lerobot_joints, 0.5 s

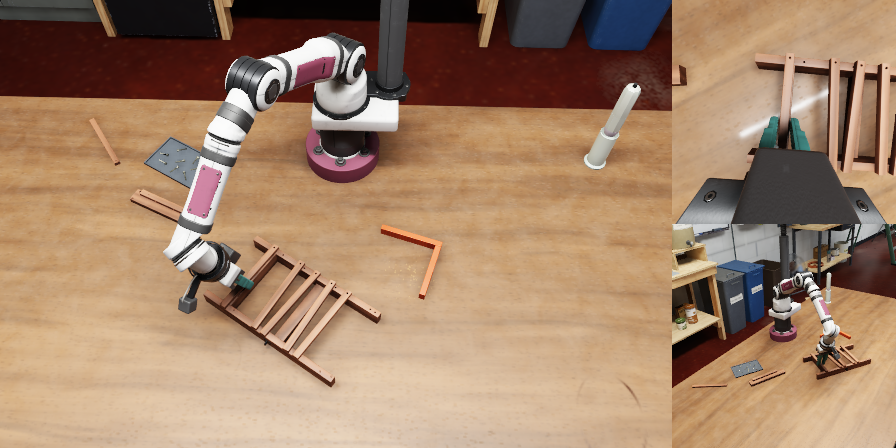R joints 27 54 78 -21 80 161, 367 -179 47, -28 18 -94, 53 85 0, 17. Camera 903 62 1084, -55 -5 -84, -6 100 -3
{"j1.pos": 27.1, "j2.pos": 54.1, "j3.pos": 77.8, "j4.pos": -20.5, "j5.pos": 79.7, "j6.pos": 161.4, "grip.pos": 22}

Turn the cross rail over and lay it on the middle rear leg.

{"j1.pos": 27.4, "j2.pos": 52.6, "j3.pos": 78.3, "j4.pos": -21.0, "j5.pos": 80.7, "j6.pos": 159.3, "grip.pos": 22}
